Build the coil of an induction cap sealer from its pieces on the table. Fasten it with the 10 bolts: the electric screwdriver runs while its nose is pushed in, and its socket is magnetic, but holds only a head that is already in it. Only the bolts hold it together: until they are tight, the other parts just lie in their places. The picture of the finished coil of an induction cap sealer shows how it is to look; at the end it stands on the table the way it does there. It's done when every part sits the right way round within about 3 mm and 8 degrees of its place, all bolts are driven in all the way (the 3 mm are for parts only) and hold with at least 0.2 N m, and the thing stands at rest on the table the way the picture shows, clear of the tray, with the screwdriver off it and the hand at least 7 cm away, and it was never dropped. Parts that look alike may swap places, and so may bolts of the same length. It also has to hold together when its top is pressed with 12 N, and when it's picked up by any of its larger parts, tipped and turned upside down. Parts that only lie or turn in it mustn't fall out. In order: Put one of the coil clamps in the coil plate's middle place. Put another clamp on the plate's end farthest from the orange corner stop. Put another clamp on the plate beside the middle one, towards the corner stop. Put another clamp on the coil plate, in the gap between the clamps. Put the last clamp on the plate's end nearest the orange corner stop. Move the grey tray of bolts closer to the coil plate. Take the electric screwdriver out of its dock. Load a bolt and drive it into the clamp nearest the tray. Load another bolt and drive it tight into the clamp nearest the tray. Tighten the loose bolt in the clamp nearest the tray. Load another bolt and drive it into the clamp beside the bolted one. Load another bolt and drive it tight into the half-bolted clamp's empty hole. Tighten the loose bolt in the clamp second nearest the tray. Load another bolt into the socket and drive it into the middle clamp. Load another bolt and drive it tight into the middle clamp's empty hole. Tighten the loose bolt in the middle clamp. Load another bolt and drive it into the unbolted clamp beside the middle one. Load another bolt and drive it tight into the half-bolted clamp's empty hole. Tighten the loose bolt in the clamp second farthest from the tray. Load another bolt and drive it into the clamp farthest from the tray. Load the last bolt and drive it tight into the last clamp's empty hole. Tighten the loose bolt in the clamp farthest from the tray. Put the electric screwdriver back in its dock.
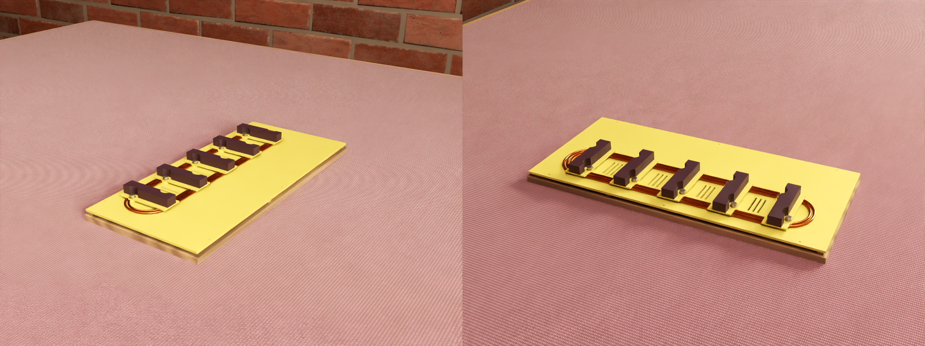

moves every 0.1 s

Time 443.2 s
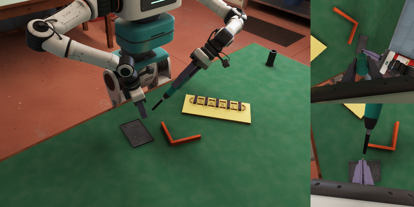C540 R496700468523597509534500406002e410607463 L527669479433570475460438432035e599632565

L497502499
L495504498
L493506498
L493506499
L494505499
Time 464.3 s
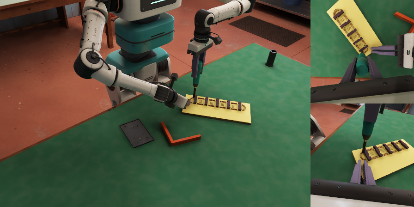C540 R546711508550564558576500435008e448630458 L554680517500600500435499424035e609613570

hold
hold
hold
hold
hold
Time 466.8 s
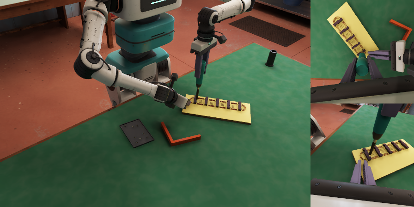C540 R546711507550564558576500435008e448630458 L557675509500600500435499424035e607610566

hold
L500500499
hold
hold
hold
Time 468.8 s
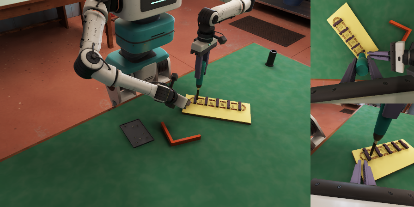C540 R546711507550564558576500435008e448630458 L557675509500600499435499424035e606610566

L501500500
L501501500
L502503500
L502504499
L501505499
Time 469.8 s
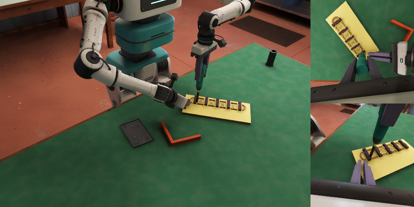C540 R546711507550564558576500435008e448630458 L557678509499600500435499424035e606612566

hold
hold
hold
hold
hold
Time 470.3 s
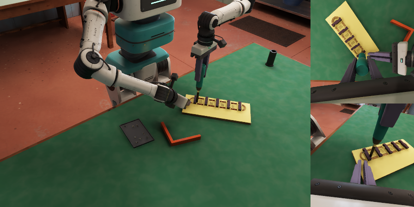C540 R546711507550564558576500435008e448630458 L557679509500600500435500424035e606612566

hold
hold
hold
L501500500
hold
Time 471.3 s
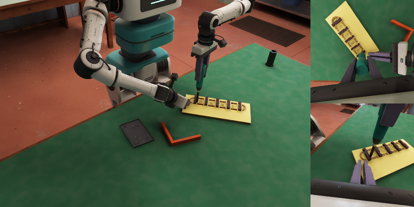C540 R546711507550564558576500435008e448630458 L557679509499600499435499424035e607612567

L500501499
hold
L500502499
L500503500
L500505500
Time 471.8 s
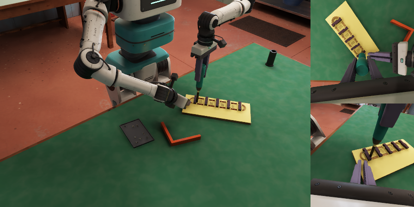C540 R546711507550564558576500435008e448630458 L557679509500600499435499424035e606612566

hold
L501504499
L501504499
hold
L500504500
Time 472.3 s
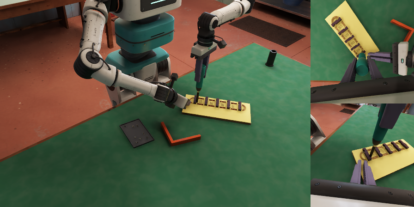C540 R546711507550564558576500435008e448630458 L557679509500600500435500424035e606613566

hold
L500505499
hold
hold
hold
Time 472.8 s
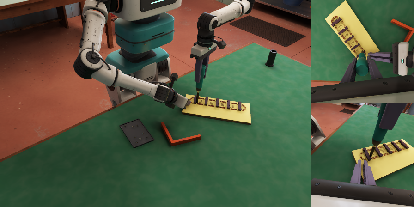C540 R546711508550564558576500435008e448630458 L557680509500600500435500424035e606613566

hold
hold
L500504500
hold
hold
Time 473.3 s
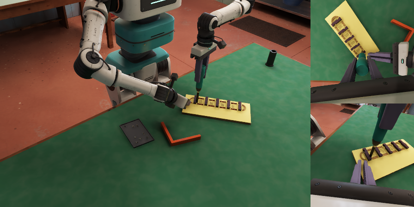C540 R546711508550564558576500435008e448630458 L557680509500600500436500423035e606613566

hold
hold
hold
hold
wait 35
L500503500
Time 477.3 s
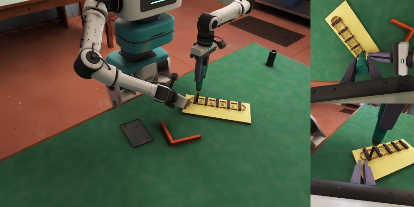C540 R546711508550564558576500435008e448630458 L557680509500600500435500424035e606613566

L500501500
L501499500
L501498499
L501496499
L501493499
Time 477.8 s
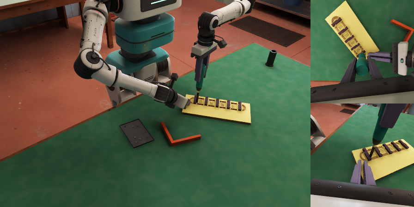C540 R546711507550564559576500435008e448630458 L557679509499600500435499424035e606612566

L501488499
R498502500 L500484500
R497499499499500501500 L499483500
R495495495496500504500 L500482500
R493489491492499507500 L500482500
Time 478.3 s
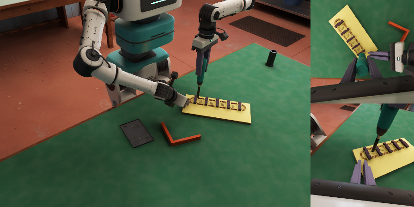C540 R544709506547569556576500436008e449627457 L557670509500600499435499424035e607608566

R488485487488498510500e514454489 L500485500
R481484482485496513500 L500490500
R475488478482490514500 L501495500
R471493476480484514500 L500499500500500501500
R467497476481478511500e514469501 L497500496499500503500
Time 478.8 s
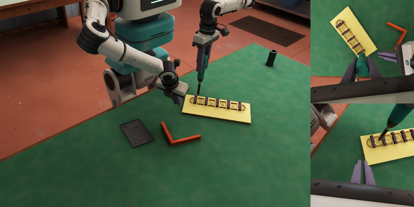C540 R532703495521591535587499451008e456603453 L557667508498600499435498424035e607606566

R464500478484473509500 L493501491497500507500e502506503
R463502479485469507500e498494500 L488502484495500513500
R464502479485468504500 L483502477493500518500
R465503480486468502500e486501499 L478504472492500523500
R467503478485468501500 L477504468491500527500
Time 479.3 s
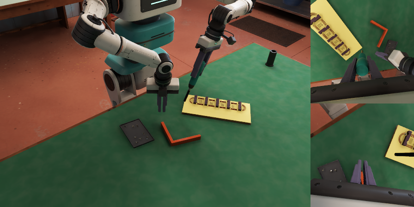C540 R513704483500599513600499507008e454598453 L548668497467593488441469426035e608614569

R468503478485468499500e474504499 L477502467490500527500
R469502478486469497500e463510500 L479501469490500525500
R469505479488471496500e454517504 L482501476492499520500
R471508479489475495500e451517508 L488501483495499515500
R475509481492481496500e455514510 L493500490497500509500e494513500
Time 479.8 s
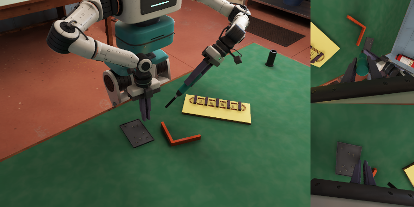C540 R496707471507599491582500557008e432604454 L540670484435572476459440432035e605630571

R480508484495487497500 L496497494498500504500
R484509489497493499500e479506508
R490509494498497500500 Le498501501
R495505497
hold
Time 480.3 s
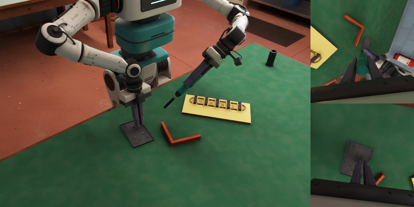C540 R490711467510599488576501565008e421608458 L539669483434571475460438432035e604631571

hold
hold
hold
L500499500500500501500
hold
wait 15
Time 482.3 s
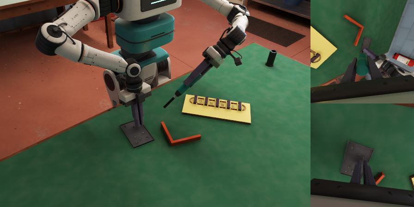C540 R490711467510599487576501565008e421608458 L539669483433570475460438432035e604631571

R500500500499501499500
R500501500497501497500
R500503500495500496500
R499505501494501495500e496503502
R500506501495501496500
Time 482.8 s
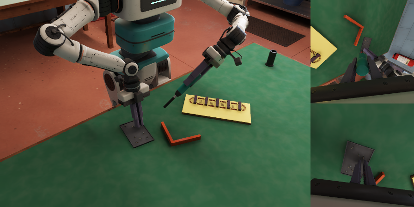C540 R490712467515597481577501564008e419609459 L539669483433570475460438432035e604631571

R500506501496501496500
R500506501e495509504
R499505501499500499500
R499504500
R500503500
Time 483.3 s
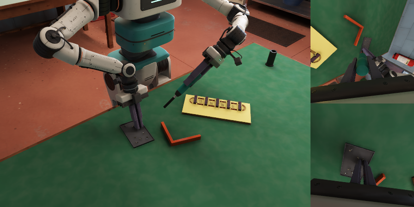C540 R490715467518596477578500563008e417612460 L539669483433570475460438432035e604630571

hold
R501501500500500500497
hold
hold
hold
R500501500500500500497
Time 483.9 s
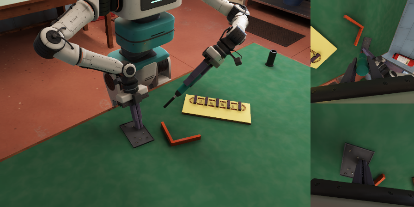C540 R490715468518596477578500563002e418612460 L539669483433570475460438432035e604630571

hold
hold
R500501499500500500505
hold
hold
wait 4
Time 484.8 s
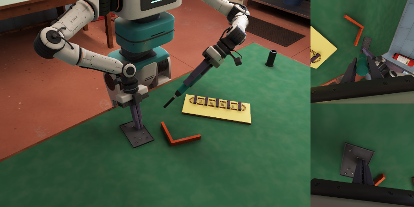C540 R490715467518596477578500563002e418612460 L539669483433570475460438432035e604630571

hold
hold
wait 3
R499500500
R499498500
R500495500500501500500
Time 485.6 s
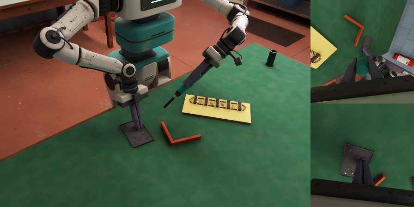C540 R490714467518596477578500563002e417612460 L539669483433570475460438432035e604630571

R500491500501505501500 L499499500
R500489500502510502500 L497500499
R500489501505518503500 L494500498
R500489501507526503500 L490499496
R501490501509534503500 L485499495
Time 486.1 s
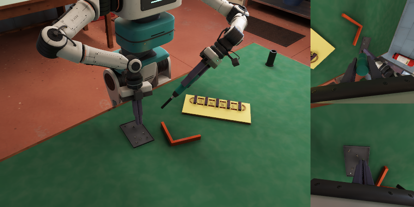C540 R490709468507598481594500534002e420611459 L535669481433570476460438432035e603630570

R501491502511540503500 L482499494
R502492503513542501500 L482499494
R503493503513542499500 L484499495
R504493503512543497500 L489499497
R506493502511543495500 L494499498
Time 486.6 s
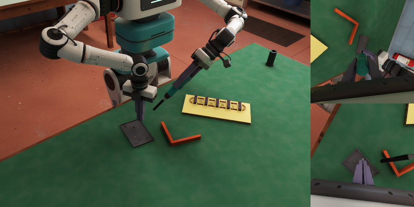C540 R492704469501600502589500455002e422611458 L528669479433570475460438432035e600630565

R507493501510542493500
R507492500509541491500e478495509
R506493499507536491500
R505494499505529492500
R504495500503521494500
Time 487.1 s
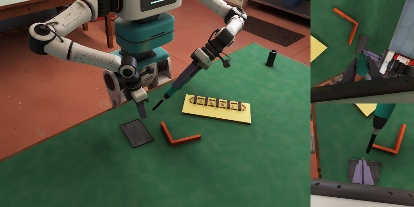C540 R495700469520598510542500409002e411610462 L527669479433570475460438432035e599631565

R503497500501513497500 L500499500
R502499500501506499500
R500500500
hold
hold
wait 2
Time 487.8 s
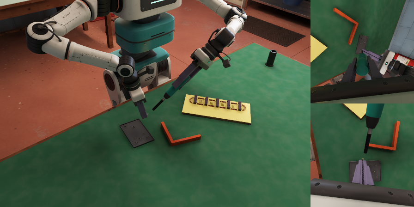C540 R496700469522597509534501406002e409609464 L527669478433570475460438432035e599631565

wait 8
L499500500
L497502500
L494504499
L492506499
L492506499
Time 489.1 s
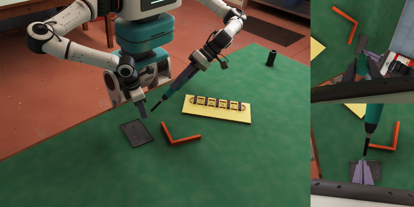C540 R496700469522597509534501406002e409609464 L525671478433570476460438432035e598632564

L493506498
L495504498
R500499500 L497503499
L498502500
L498502500
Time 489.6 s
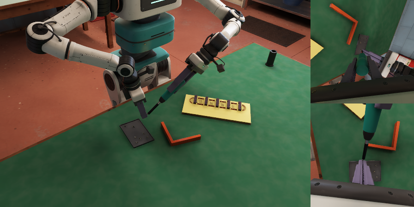C540 R496700469522597509534501406002e409609464 L522674477433570475460438432035e597633563

hold
L499500500
L499500500
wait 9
L498500501
L497499501
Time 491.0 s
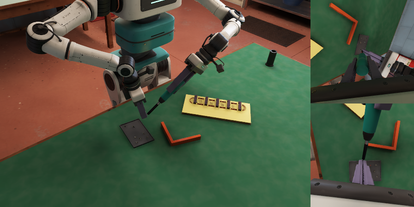C540 R496700469522597509534501406002e409609464 L522674477433570475460438432035e597633563

L497499501
hold
L499500500
L500500499
L500501500
R501499500500500499500 L500502501
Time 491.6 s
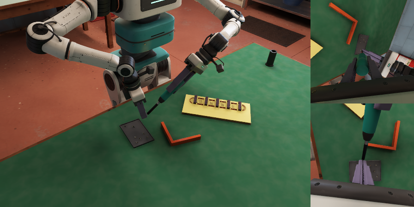C540 R496700469522597509534501406002e410609464 L522674477433570476460438432035e597633563

L499502502
L498501502
L497501500
R501498500 L496502498
L495503498
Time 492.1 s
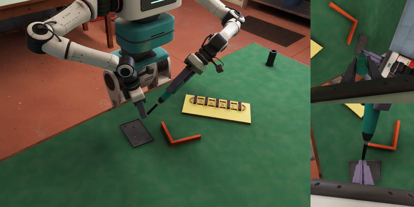C540 R495700469522597509534501406002e409609464 L521674477433570475460438432035e596633563

L495503499
L495503499
hold
L496502499
hold
